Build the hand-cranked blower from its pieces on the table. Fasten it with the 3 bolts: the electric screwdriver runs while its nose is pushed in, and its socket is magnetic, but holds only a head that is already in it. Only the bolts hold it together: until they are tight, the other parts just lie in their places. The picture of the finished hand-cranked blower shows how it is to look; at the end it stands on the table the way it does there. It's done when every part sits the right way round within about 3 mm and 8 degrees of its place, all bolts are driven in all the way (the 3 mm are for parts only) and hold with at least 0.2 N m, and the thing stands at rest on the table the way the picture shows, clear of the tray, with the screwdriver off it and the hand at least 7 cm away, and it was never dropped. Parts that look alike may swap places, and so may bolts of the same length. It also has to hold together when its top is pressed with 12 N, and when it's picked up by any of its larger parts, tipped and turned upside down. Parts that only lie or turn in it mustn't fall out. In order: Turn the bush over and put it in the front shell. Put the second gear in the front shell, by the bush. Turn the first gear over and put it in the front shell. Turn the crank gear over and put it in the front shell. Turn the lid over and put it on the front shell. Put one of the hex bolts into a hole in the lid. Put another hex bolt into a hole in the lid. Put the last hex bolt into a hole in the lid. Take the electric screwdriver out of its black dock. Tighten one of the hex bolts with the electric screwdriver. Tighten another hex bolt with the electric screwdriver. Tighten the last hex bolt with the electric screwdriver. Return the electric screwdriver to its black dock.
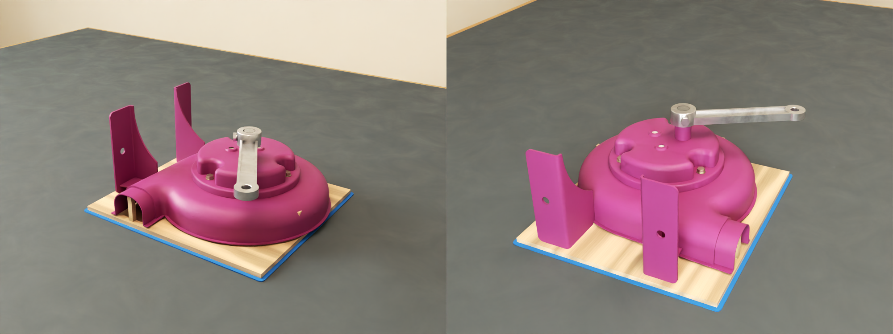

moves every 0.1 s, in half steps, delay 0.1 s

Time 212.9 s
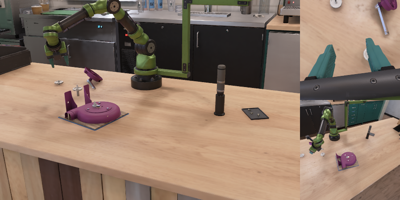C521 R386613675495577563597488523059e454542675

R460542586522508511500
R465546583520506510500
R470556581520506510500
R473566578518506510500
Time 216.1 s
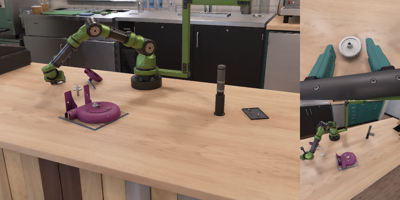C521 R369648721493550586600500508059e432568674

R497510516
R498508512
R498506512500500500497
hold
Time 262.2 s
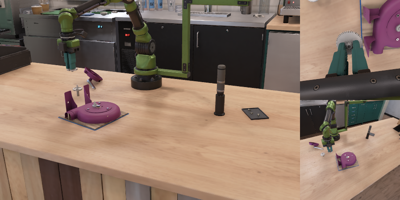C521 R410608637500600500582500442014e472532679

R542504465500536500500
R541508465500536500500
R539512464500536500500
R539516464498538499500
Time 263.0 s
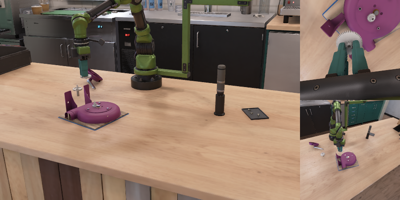C521 R428613621500600500540500408014e481533673

R544548468500536500500
R545558470500538500500
R542564473498536499500
R537558476498530499500
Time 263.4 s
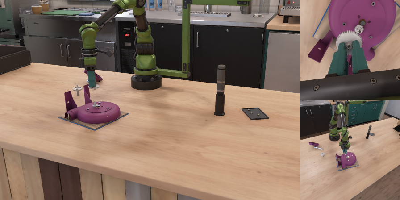C521 R437624614500600500513500401014e485536667

R531546482500524500500
R521534488500518500500
R511522493500510500500
hold
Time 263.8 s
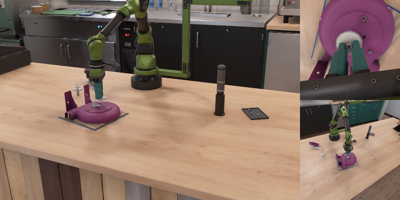C521 R444634610500600500494500400014e488540662

hold
R501498498498500499500
hold
R500500500
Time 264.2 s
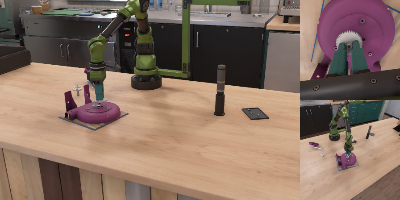C521 R444635609500600500492499400014e488540662

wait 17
R500502500
R503510499
R505518497
R503518497
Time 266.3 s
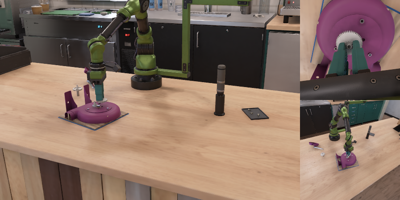C521 R444636609500600499492499400014e488540661

R501512498
R500508500
R499508502
hold
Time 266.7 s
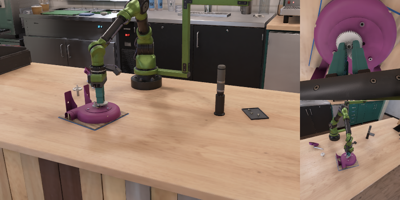C521 R445639609500600499492499400014e488541660

R500502500
hold
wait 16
R498500499
R496500501
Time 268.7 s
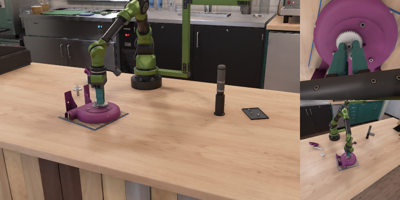C521 R445640609500600499492499400014e488541660

hold
hold
R500502500
hold
hold
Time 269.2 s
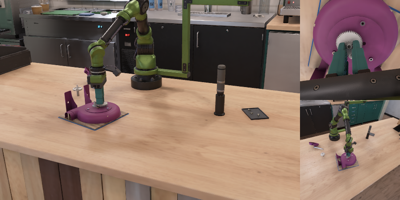C521 R444640609500600499492499400014e488542660

hold
hold
Re491498503
hold
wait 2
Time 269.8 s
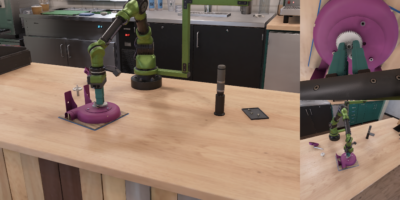C521 R444640609500600499492499400014e487541660

hold
R500500500500500500507
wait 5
R500498500
R500496500
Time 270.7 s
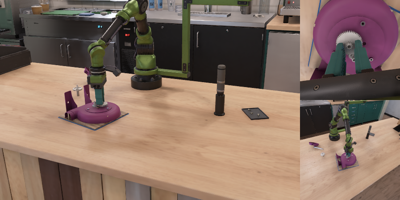C521 R444640609500600499492499400021e487541660

R500490500
R500484500
R500478500
R500474500
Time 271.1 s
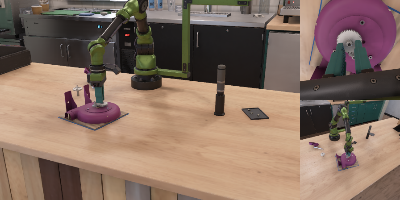C521 R444637609500600499492499400021e487541661

R500474500
R500476500
R500482500
hold
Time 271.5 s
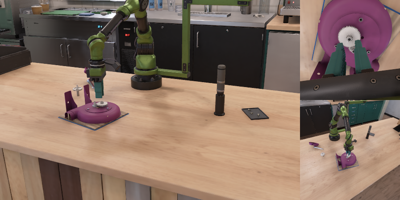C521 R444632609500600499492499400021e487539663

hold
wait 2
Re488498505
hold
R498498499
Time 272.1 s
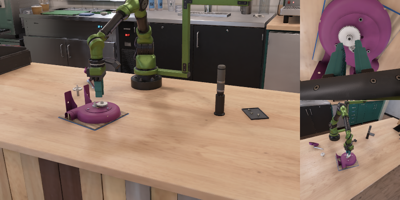C521 R444632609500600499493499400021e487538664

hold
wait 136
R500500500500500500539
R496496505502502501500
R491490514503504503500
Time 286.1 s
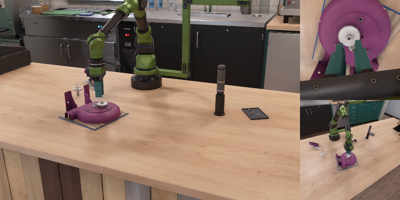C521 R444631609500600499492499400021e486538664

R481478526505508506500
R469470538506512508500
R457464558509518511500
R449464574510522514500
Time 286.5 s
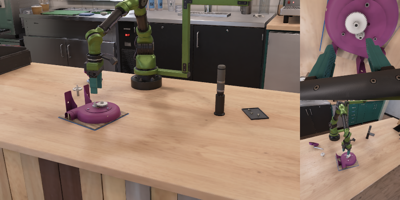C521 R439626616495600503485503401060e487536667

R444472583511524518500
R446484586510524520500
R448498584510526520500
R450506585510526520500
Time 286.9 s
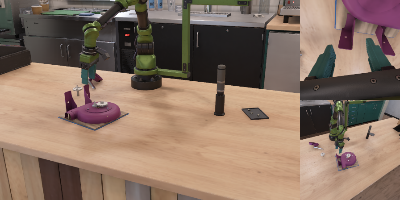C521 R427621634484598512467506406060e488532674

R453516588510526522500
R457524591510526522500
R462534589508524521500
R466544582508522521500
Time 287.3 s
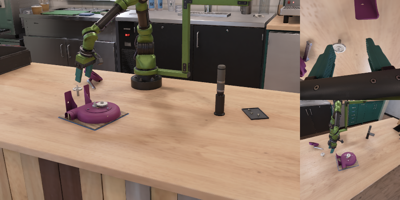C521 R418626653472593523448506415060e489531676

R471550573506518521500
R474548563505514516500
R481538548503512511500
R488526532501508509500
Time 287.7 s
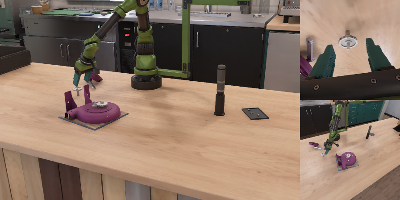C521 R412636668464588531437502422060e488534670

R495514515
hold
R500500500500500500500
R500500500
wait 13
R497506501
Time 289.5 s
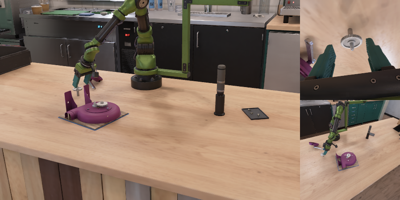C521 R410638670462587532435500424060e488536667

R490518505
R487526508
R487528508
R489524507
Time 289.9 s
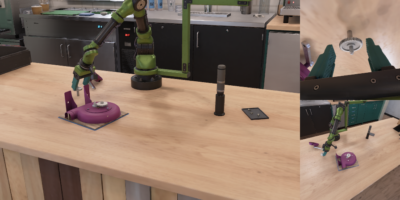C521 R408642672462587533435500424060e485538665

R492518506
R492514504
R492512504
R495510503500500500497
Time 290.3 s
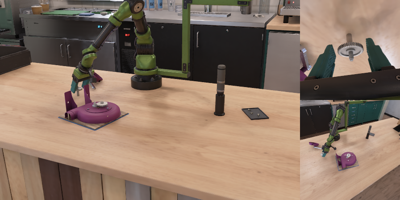C521 R406646673462587533435500424060e482540662

hold
hold
hold
R500500500500500500497
